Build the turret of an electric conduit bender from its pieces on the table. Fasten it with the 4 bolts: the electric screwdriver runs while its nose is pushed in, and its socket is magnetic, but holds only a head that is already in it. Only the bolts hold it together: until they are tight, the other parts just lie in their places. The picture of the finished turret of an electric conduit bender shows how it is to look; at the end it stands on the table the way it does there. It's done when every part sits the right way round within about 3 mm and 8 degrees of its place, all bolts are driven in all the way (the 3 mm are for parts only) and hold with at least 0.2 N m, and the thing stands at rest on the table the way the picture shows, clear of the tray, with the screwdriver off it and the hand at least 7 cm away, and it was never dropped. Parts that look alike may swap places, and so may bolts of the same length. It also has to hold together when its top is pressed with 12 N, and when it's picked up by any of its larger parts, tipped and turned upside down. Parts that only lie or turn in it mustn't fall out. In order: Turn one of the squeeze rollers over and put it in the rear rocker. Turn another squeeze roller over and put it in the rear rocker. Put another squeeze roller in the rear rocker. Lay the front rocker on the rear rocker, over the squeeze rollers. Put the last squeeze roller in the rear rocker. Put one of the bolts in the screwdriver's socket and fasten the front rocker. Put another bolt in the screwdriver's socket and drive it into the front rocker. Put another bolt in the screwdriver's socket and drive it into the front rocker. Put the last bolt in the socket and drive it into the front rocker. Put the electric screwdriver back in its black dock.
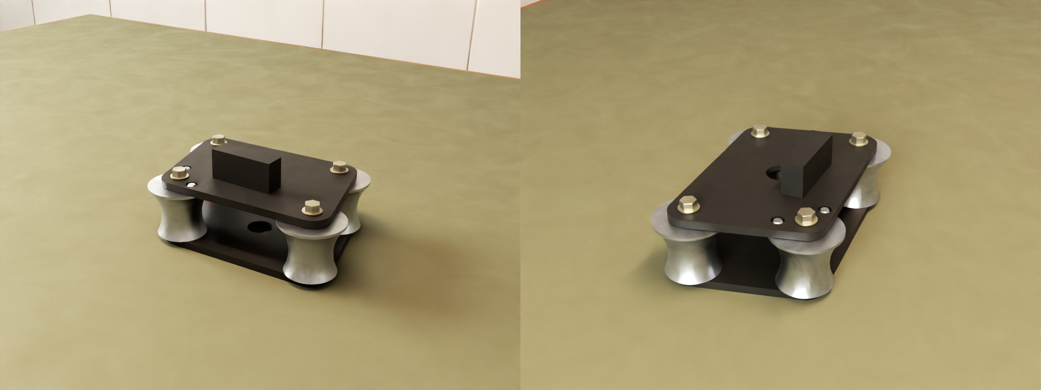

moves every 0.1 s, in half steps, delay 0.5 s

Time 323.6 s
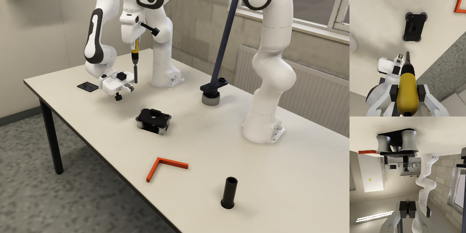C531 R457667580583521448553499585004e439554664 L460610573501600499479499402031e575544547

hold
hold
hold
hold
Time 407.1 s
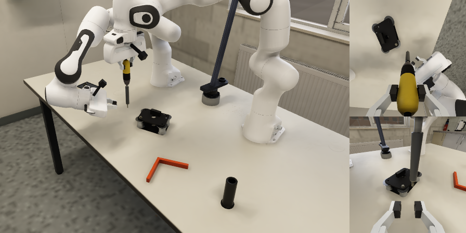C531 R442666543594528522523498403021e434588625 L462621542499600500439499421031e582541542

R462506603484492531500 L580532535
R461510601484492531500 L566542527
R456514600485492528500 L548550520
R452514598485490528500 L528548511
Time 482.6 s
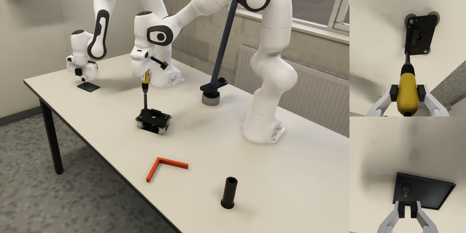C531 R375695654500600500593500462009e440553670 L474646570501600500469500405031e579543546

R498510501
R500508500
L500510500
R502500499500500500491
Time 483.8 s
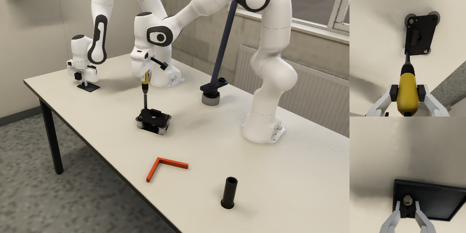C531 R374700654499600500591501458004e435557669 L474646570501600500469500405031e578543546

hold
hold
L502512499
hold
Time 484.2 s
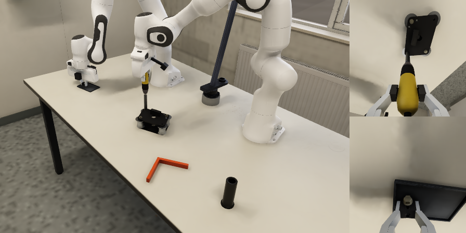C531 R374700654499600500591501458004e435557669 L474646570501600500470500405031e578543546

hold
L500510500
hold
hold
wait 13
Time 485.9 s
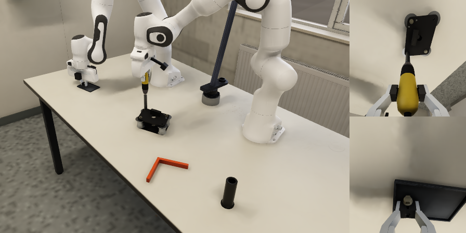C531 R374700654499600500591501458004e435557669 L474646570501600500469500405031e578543546

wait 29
R500496500 L502504499
R502488499 L502490499
R503476498497504499500 L498470501
R507462493497508495500 L489448502
R512452488494514490500 L477424500500502500500
R520448476492520484500 L462414495500504500500
R528452469490526480500 L447412495500504500500
R533456458491528477500 L434416496
R536464452493528476500 L428426497500502500500
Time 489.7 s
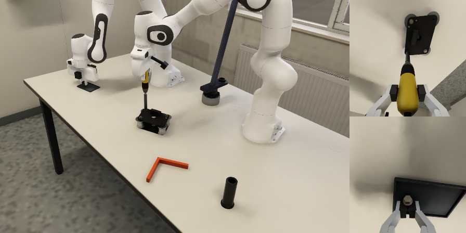C531 R375697653500600499590500456004e439554670 L474643570500600500469500405031e580542546

R538472446493528476500 L432442497
R539478445492528475500 L444458497
R540482447493528474500 L460478496499500503500
R540482447495528473500 L475492497
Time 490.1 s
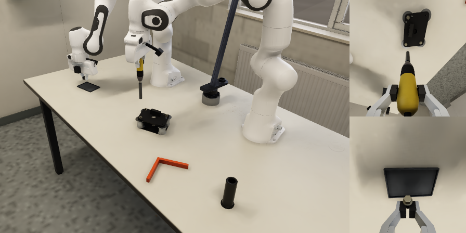C531 R379687648510599493581487443004e447548671 L465625569500600500467500406031e577543546

R540480447497528472500
R539480445497526472500
R540484443497526472500 L500498500
R540488443498526471500
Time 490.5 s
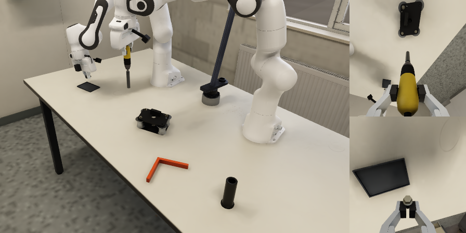C531 R388681637525596484564471428004e451546670 L452614569500600500467500406031e568548544

R544486445500524469500
R546484446501522471500
R545486447501524471500
R543488448502524468500
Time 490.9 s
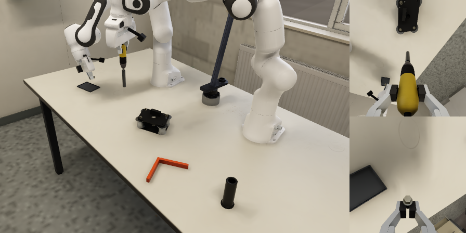C531 R396677626539589476542460418004e452545668 L450614568499600499467499406031e567549544

R543490448503522467500
R544490445503520467500
R544488445503520467500
R542488446503518467500
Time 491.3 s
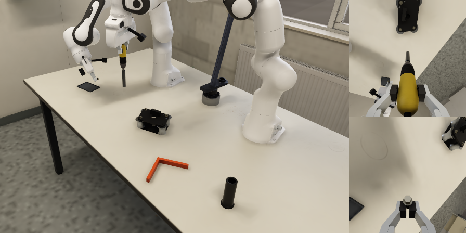C531 R405674615551580468517454413004e452546666 L450614568499600499467499406031e567549544

R542490446506518468500
R543492448508518467500e480514494
R546494448507516465500
R546496448507516465500
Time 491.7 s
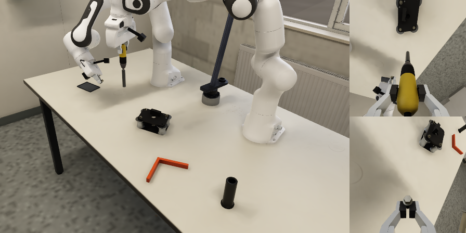C531 R414672603562568461492456411004e450547664 L450614568499600499467499406031e567549544

R549494449507514465500
R547492450508512467500
R545494451510512466500
R548496452510510466500
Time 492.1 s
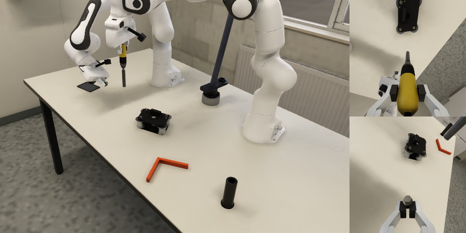C531 R423670592571555456471466411004e446550662 L450614568499600499467499406031e567549544

R548496456508510467500
R548496459507508472500
R545498463506504480500
R542498469503502486500
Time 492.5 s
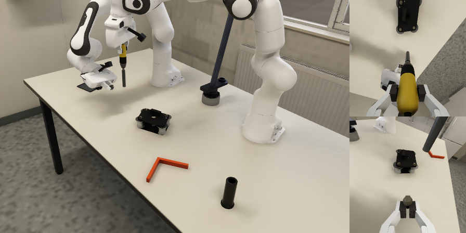C531 R433668582578539451455481413004e442553659 L450614568499600499467499406031e567549544

R532500480
R521500489
R511500495
hold
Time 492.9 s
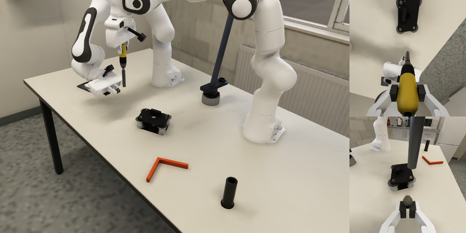C531 R443667572582524449448497415004e439557655 L450614568499600499467499406031e567549544

R500500500
hold
hold
hold
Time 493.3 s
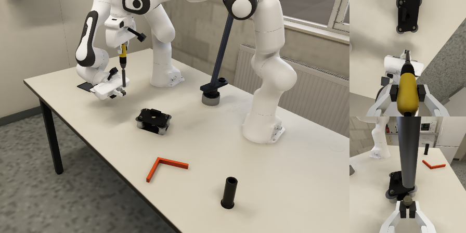C531 R449667568583521448447500415004e440557654 L450614568499600499467499406031e567549544

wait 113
L498502501
L499506503500498500500
L501514502500494500500
L501520502500492500500
L499522503500492500500
L499522503500494500500
L498516501500500500500
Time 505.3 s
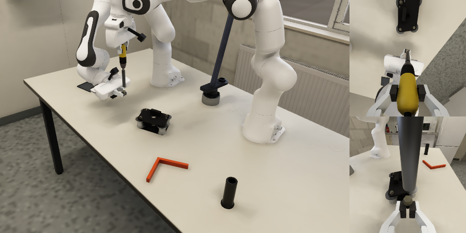C531 R449667568583521448447500415004e440557654 L450615568500600499467499406031e567549544

L500512500500506500500
L502508499500512500500
L502508499500516500500
hold
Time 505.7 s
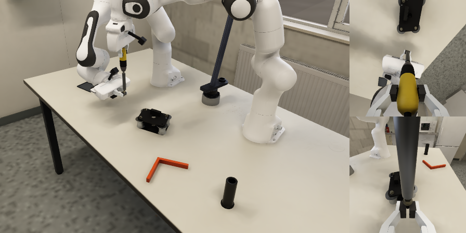C531 R449667568583521448447500415004e440557654 L450619569499600499472499404031e566549544

L500508500
L500504500500498500500
L500502500500496500500
L500502500500496500500
